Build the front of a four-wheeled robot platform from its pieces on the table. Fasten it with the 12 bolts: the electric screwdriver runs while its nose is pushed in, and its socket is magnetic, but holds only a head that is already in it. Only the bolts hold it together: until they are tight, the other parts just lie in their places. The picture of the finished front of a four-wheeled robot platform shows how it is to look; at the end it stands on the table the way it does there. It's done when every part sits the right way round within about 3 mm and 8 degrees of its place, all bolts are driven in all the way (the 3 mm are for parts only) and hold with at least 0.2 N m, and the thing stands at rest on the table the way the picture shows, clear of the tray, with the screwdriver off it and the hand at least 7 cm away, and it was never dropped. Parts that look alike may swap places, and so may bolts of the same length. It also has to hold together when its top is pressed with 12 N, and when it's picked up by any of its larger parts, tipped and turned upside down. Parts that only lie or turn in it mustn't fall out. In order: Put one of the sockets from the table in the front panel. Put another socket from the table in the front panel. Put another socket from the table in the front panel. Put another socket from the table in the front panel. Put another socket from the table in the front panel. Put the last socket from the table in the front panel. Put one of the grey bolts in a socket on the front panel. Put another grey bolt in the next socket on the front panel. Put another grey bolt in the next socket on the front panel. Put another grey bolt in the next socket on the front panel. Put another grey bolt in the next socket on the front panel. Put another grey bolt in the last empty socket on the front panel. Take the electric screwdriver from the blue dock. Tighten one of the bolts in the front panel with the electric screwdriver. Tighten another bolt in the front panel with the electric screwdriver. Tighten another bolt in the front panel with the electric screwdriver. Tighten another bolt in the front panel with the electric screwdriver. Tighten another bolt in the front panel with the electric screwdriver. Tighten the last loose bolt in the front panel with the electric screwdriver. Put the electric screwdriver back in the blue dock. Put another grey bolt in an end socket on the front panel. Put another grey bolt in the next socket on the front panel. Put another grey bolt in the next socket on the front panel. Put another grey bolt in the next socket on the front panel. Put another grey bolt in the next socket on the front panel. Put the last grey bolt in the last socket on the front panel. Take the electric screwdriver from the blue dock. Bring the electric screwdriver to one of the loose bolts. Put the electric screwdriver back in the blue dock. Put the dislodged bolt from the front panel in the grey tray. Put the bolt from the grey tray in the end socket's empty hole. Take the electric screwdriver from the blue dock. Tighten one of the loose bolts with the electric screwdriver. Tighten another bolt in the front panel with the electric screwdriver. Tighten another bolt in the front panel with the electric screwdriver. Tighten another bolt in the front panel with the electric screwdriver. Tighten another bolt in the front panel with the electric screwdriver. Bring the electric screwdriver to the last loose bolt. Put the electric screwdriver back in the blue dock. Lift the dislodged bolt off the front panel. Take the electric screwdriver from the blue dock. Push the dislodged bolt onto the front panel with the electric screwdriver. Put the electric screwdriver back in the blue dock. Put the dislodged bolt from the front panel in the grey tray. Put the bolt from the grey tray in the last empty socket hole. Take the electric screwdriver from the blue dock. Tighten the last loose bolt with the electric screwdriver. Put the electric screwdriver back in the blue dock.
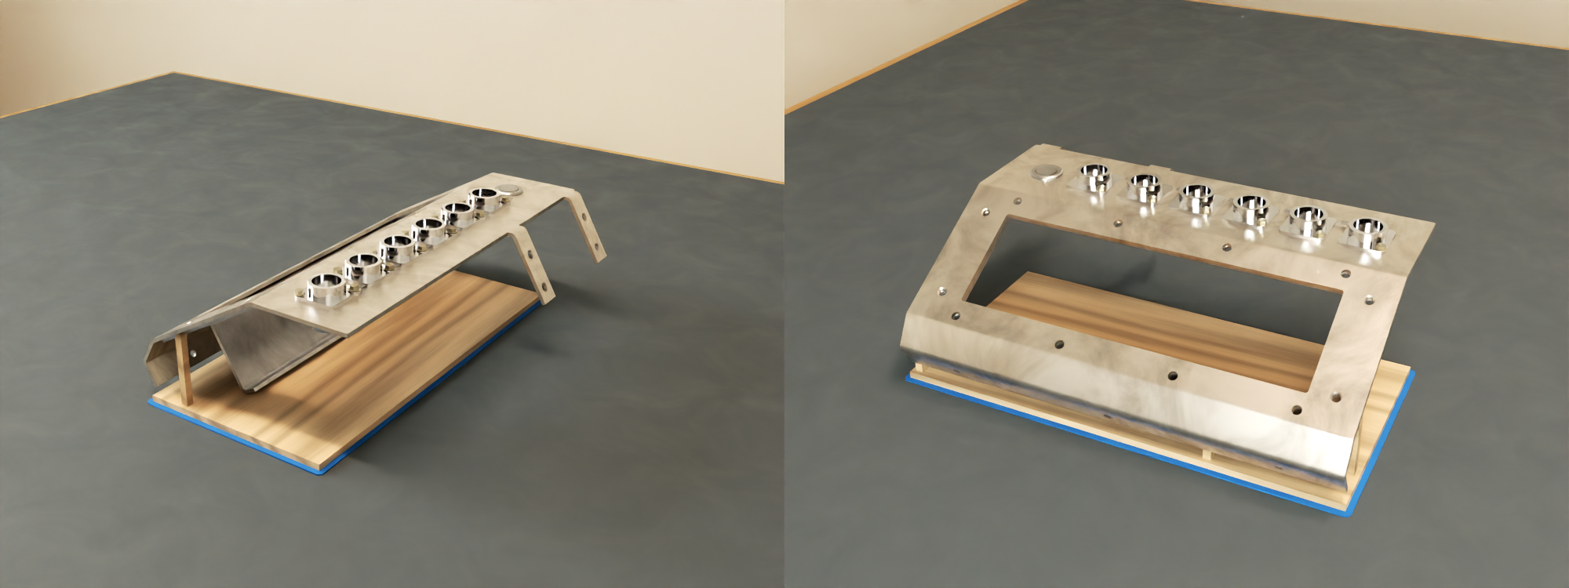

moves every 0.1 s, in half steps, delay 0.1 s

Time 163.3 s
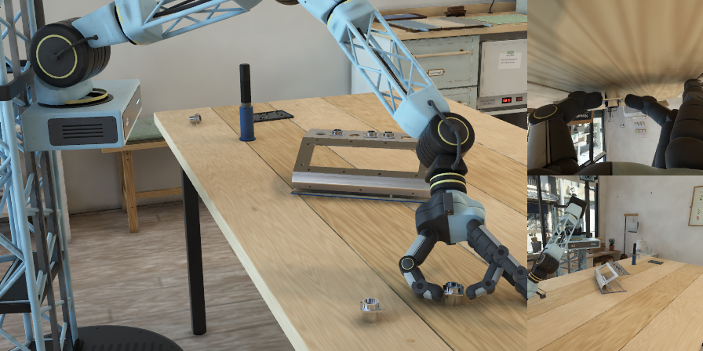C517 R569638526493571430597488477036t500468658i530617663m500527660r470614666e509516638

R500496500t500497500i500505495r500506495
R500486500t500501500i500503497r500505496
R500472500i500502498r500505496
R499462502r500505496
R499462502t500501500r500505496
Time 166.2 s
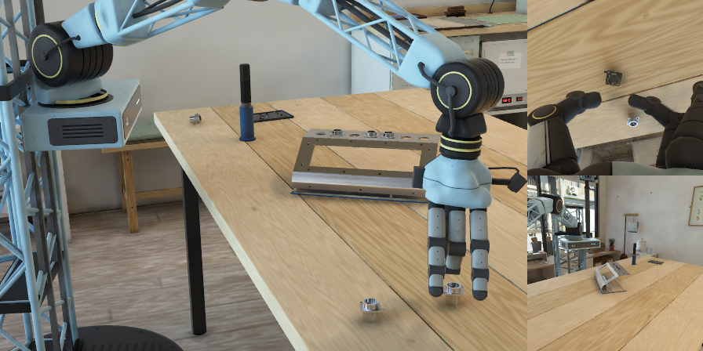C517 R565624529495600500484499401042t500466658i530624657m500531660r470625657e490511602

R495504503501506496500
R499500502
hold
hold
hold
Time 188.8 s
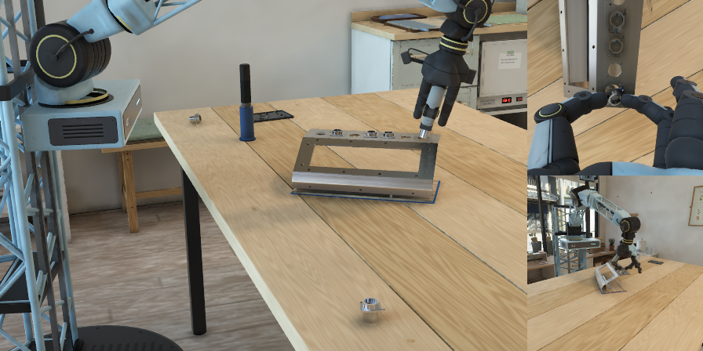C517 R589608678473596508530501595020t500476658i530600674m500519660r470600674e503498647

R503510497
R500500500
Rt500502500
Rm500493497
hold
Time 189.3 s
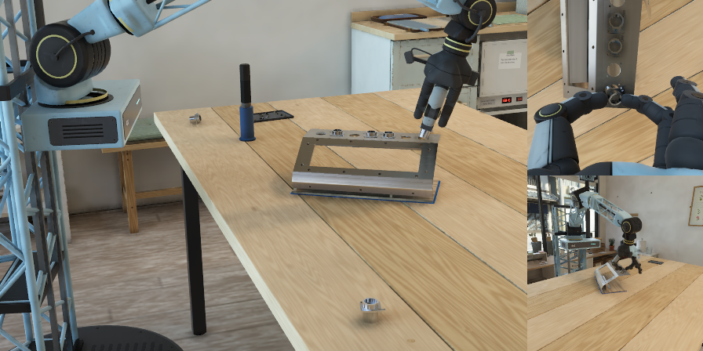C517 R590608679471595508530501595020t500476658i530600674m500519660r470600674e505500648

hold
hold
hold
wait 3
R498498499498500496500
R498494499496500489500
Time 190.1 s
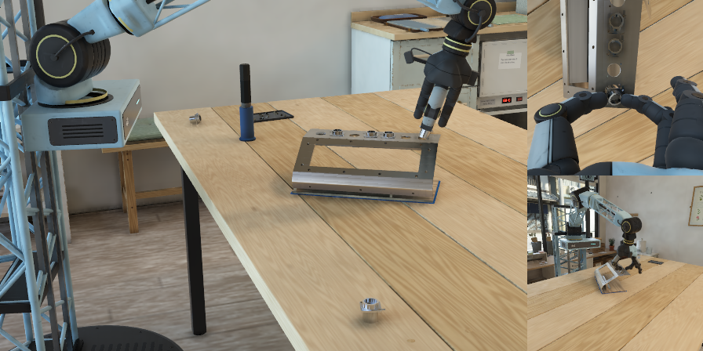C517 R590608679471595508530501595020t500476658i530600674m500519660r470600674e505500648

R496490499495500481500
R496488499493500474500
R494488501492500472500
R495488503492500472500m500494497
R493490502494500479500
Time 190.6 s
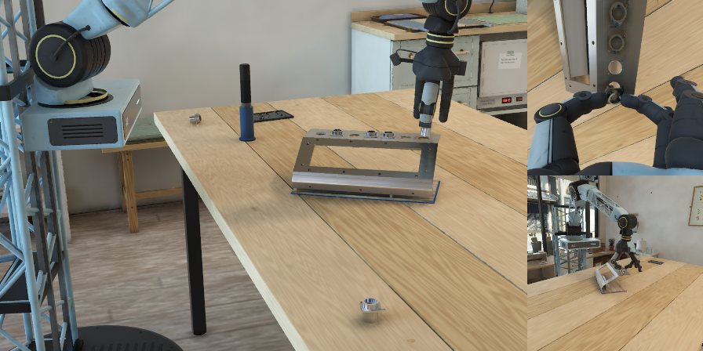C517 R589606678491600502530501595019t500476658i530600674m500518660r470600674e497487648

R492490501496500486500
hold
hold
hold
hold
hold
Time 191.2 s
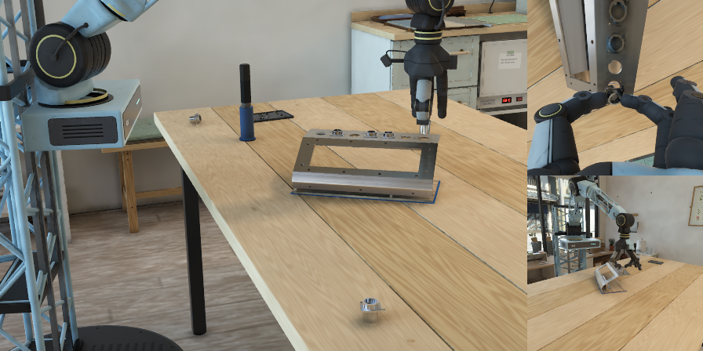C517 R588605678499600500530500595019t500476658i530600674m500518660r470600674e491480649

hold
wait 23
R501504498503498505500
R503508500507498514500
R504512498509498521500
R506508499509498521500
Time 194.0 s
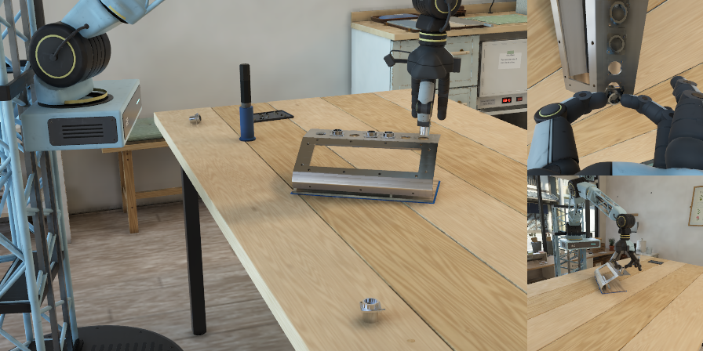C517 R589606679493600503530499596019t500476658i530600674m500518660r470600674e494483648

R507508501509498526500
R510508498510498529500
R508512496506500524500
R503508497503500513500
R501508498
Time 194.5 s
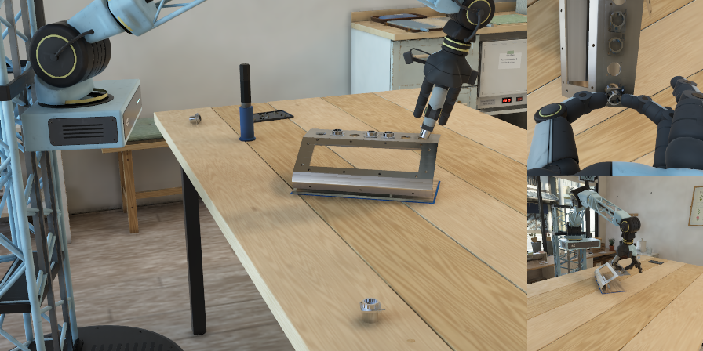C517 R590608678472595510529499596020t500476658i530600674m500519660r470600674e504499647

R503510497
R503508497
R504504495
R498504496498500490500
R495504496494500479500
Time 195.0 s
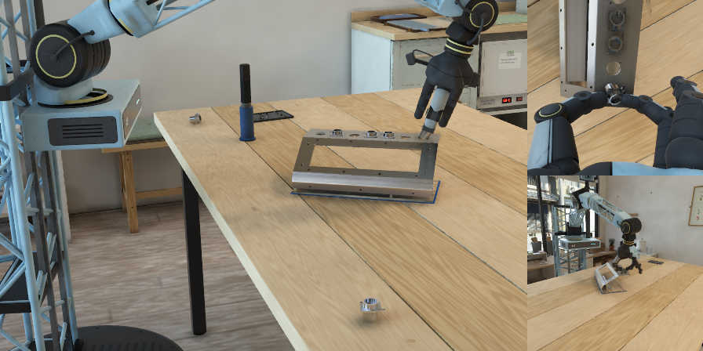C517 R591609679471595510528498596020t500476658i530600674m500520660r470600674e505502647

R490500497492500472500m500492496
R491502498492500472500
R491502498492500472500
R491504498492500472500m500492497
R494506498494500482500
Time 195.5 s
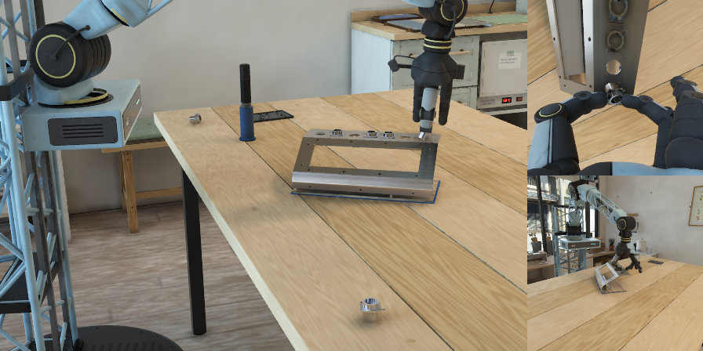C517 R590609679495600504528498596021t500476658i530600674m500520659r470600674e496487647

R495508496
R498512496498500499500
R500500497500500500500
hold
hold
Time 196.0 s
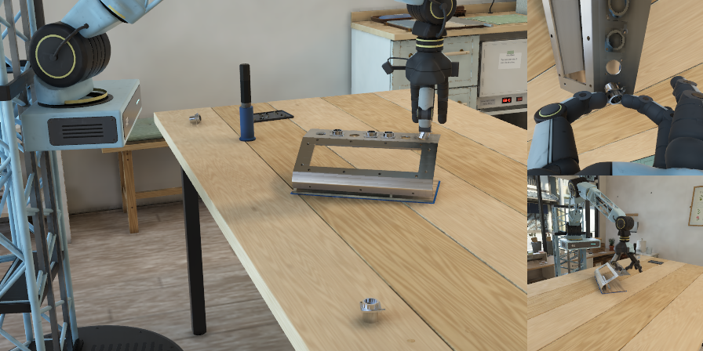C517 R589609679500600502528498596021t500476658i530600674m500520660r470600674e493482648

hold
hold
hold
hold
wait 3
R498498496498502499500
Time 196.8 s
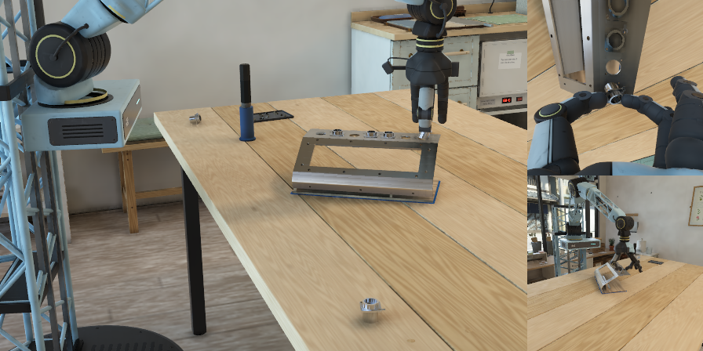C517 R589609679500600502528498596021t500476658i530600674m500520660r470600674e493482648

R497494497
R497490497496502499500
R497484497496504499500
R494486501496504499500
R493492499
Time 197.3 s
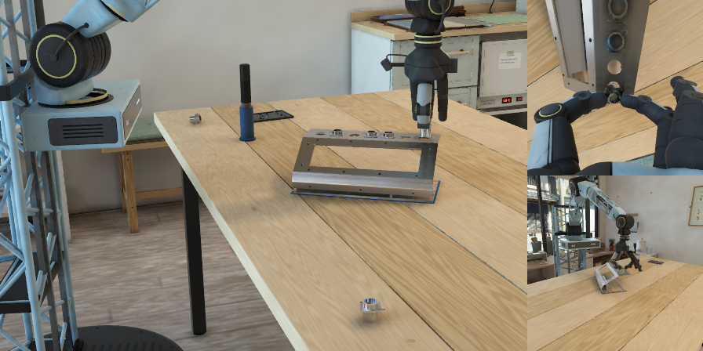C517 R589606679500600500530500595019t500475659i530600674m500518660r470600674e492480650

R496496499
hold
hold
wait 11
Rt500504498m500495498
hold
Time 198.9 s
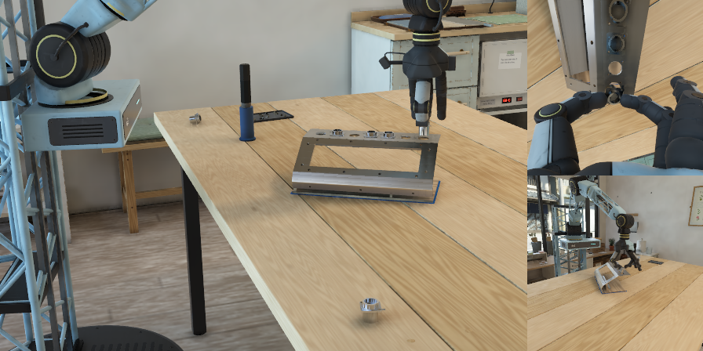C517 R588606678500600499531501595019t500475659i530600674m500518660r470600674e491479650

hold
hold
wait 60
Rm500495498
hold
hold
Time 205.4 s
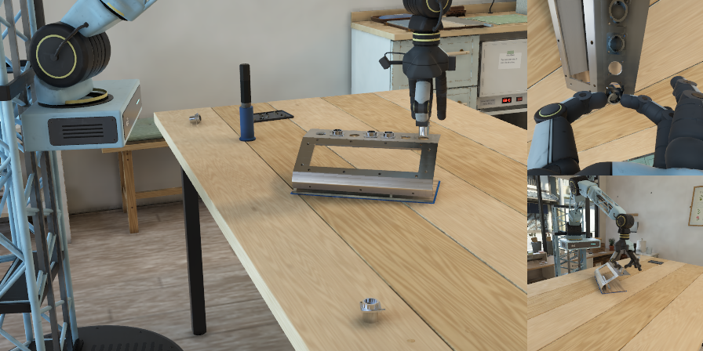C517 R588606678500600499531501595019t500476658i530600674m500518660r470600674e491479650

hold
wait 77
R498500499506498502500
R500500497517496504500
R501500496522496505500
R501502496522496505500
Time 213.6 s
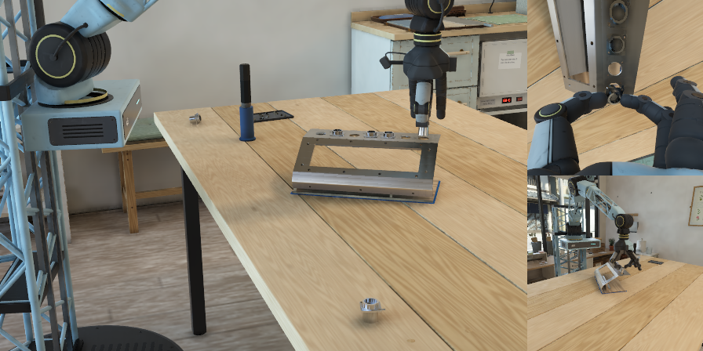C517 R588606679499600504529496596019t500476658i530600674m500518660r470600674e491480647

R503500500523494504500
R503500497525494505500
R501502496523496506500
R503502497523496506500
R504504498518498515500
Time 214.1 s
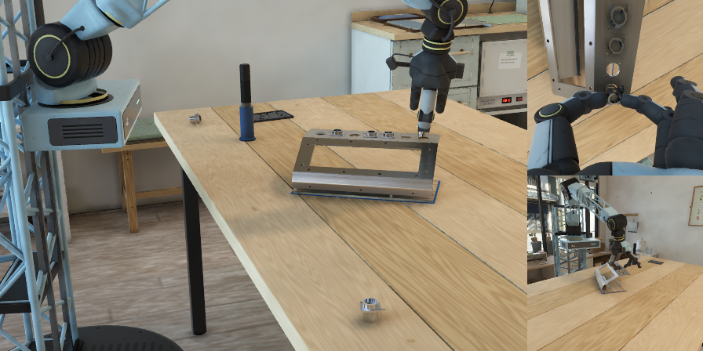C517 R588606678493597524526478594019t500476658i530600674m500518660r470600674e493487634

R509506495515500526500
R510510498511500525500
R504508498504500514500
R501504498
R503502500
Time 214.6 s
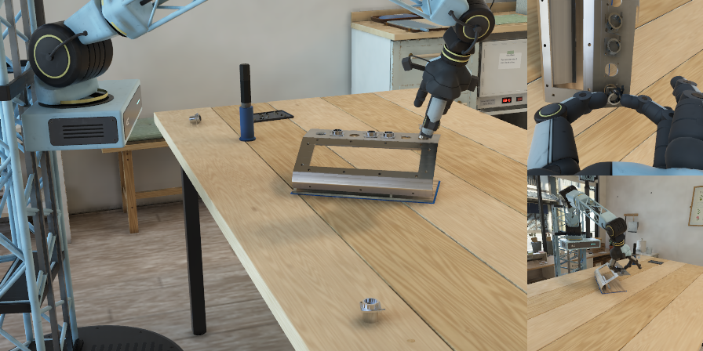C517 R589608678478591535529471591019t500476658i530600674m500518660r470600674e500500630

R504504498502500501500
R503500500500500500500
R500500500498500490500
R496502502494500479500
R490500502491500474500
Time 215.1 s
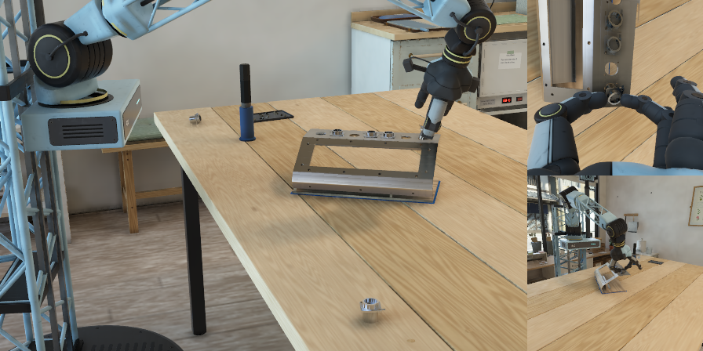C517 R590608678480591535528471592019t500476658i530600674m500518660r470600674e499500630

R490500502491500474500
R490500502491500474500
R490502502491500474500t500504498
R493502502494500482500
R497502500
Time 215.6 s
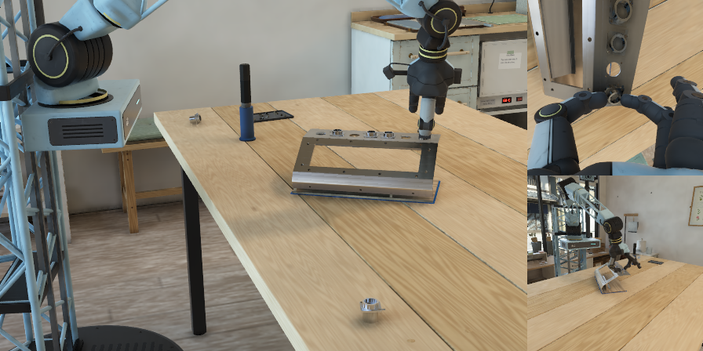C517 R588609678502596527522473594019t500476658i530600674m500518660r470600674e490485631

R501506498500500497500
R500506500
R498506499
R498508499
R498508499
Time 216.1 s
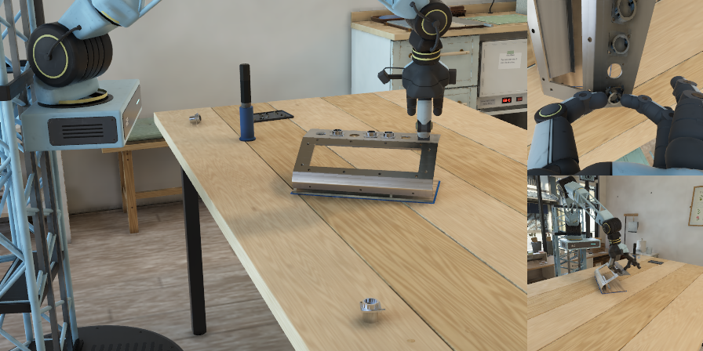C517 R588610678506596526521473594019t500476658i530600674m500518660r470600674e489484630

R500506500
R500504500
hold
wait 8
Rt500502499m500497499
Rt500501500m500499500
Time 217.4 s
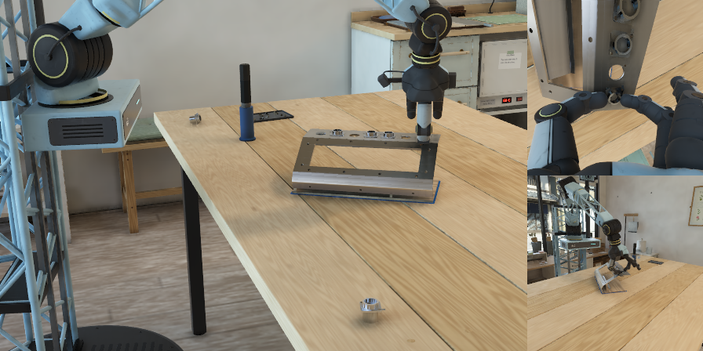C517 R588612678506596526521473594019t500476658i530600674m500518660r470600674e489484630

Rt500499500m500501500
hold
Rt500498500m500502500
Rt500498500
Rt500495500m500505500
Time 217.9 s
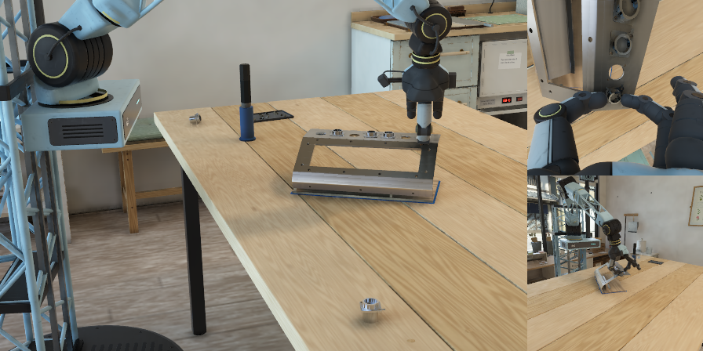C517 R588612678506596526521473594021t500475658i530600674m500519661r470600674e489484630

Rt500491500i500511494m500509499r500511494
Rt500488501i500516490m500509499r500518489
Rt500491500i500516490r500519488
Ri500514489r500513491
Rt500496500i500510492r500509493
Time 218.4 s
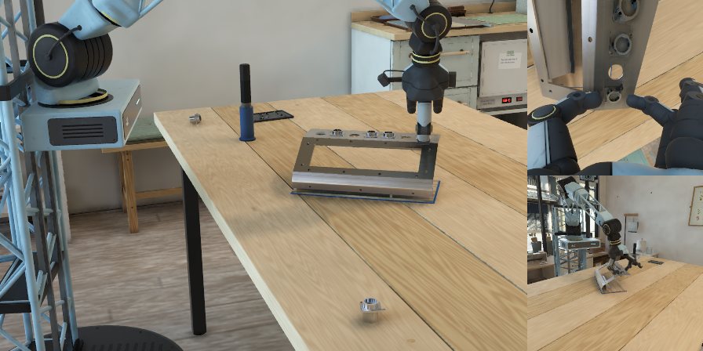C517 R588612678506596526521473594039t500466658i530613666m500529660r470615665e489484630

Ri500507494
Rt500498501i500504496
Rt500499501i500502498r500502498
Rt500500501
Rt500501501
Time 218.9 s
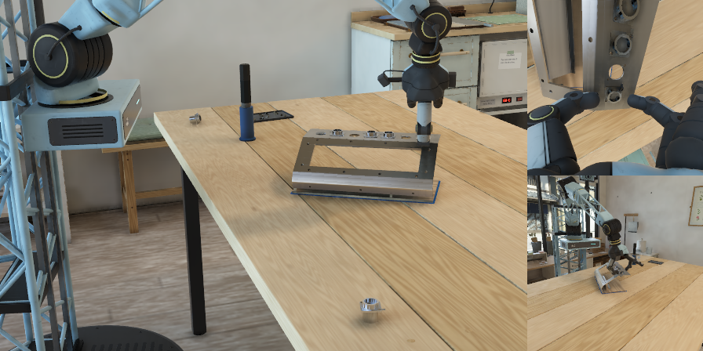C517 R588612678506596526521473594043t500464657i530624657m500530660r470624658e489484630

Ri500501500
Rt500501501
Rt500502501
hold
Rt500502501
R500500503t500500501m500502500
R502496501
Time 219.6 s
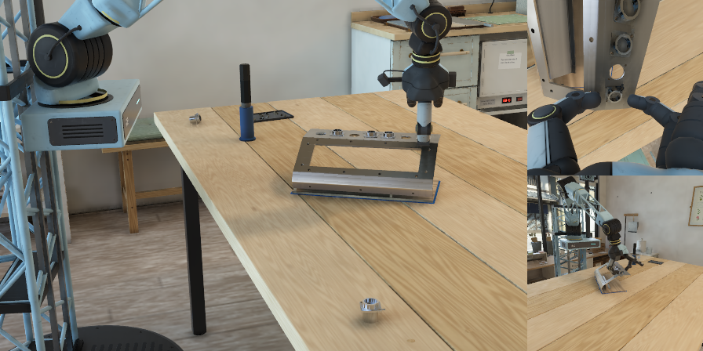C517 R588612678506596526521473594041t500466658i530625657m500530660r470625657e489484631

R502492501496502502500
R502490501487504503500t500499500
R499488504481508505500t500501499
R499488504476510506500
R500488500474510507500
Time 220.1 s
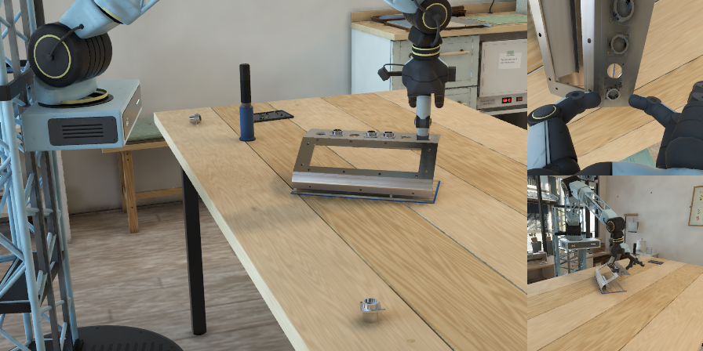C517 R588610678504599516525483595043t500465658i530625657m500532660r470625657e490481637

R502488501474508507500
R499492502479506506500
R500496500487504503500
hold
R500498500
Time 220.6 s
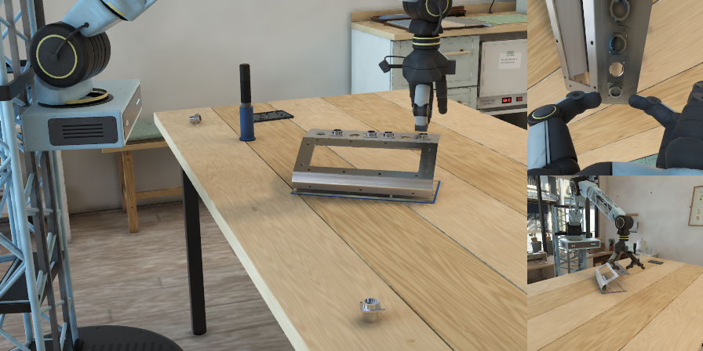C517 R588608678501600499531500595042t500466658i530625657m500532660r470625657e491479651

hold
hold
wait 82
R500498497
R494486485
R486474467
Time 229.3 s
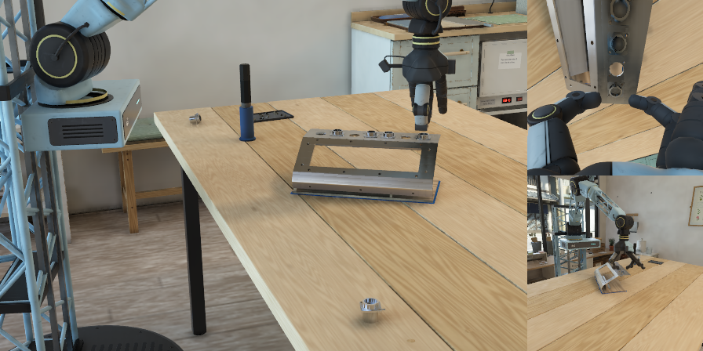C517 R588607678501600499531501595042t500466658i530625657m500532660r470625657e491479651

R475474440500504500500
R468486416500510500500
R463496407502522501500
R460498404500536503500
R463498407499546502500
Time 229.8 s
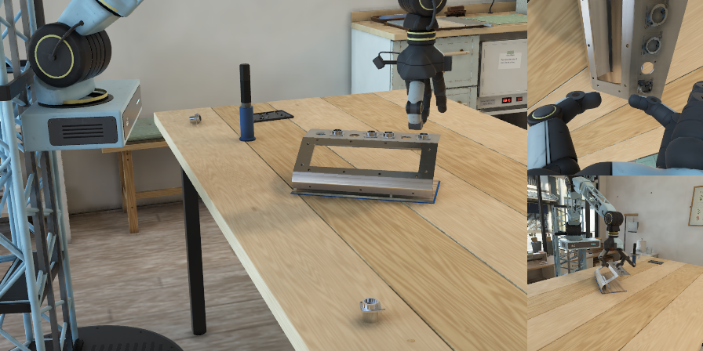C517 R581603661501600499539500592042t500466658i530625657m500532660r470625657e484472644

R465500408500550500500e473482473
R466502406500556500500
R467502399500562500500
R466504404499564502500
R466502404499566502500
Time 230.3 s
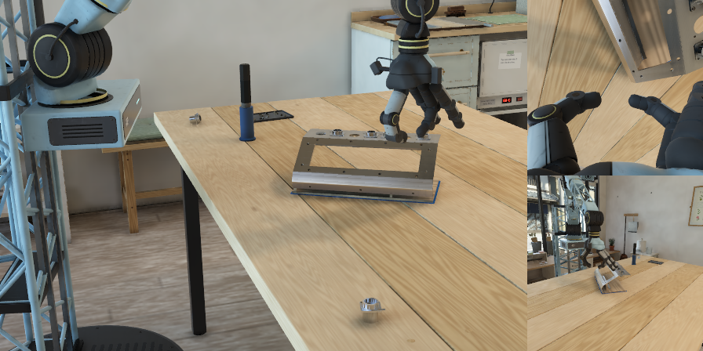C517 R572603635500600499579500562042t500466658i530625657m500532660r470625657e477467637

R469506403500570500500
R469510403500572500500
R466512404500574500500
R465512408500574500500
R465512408500574500500
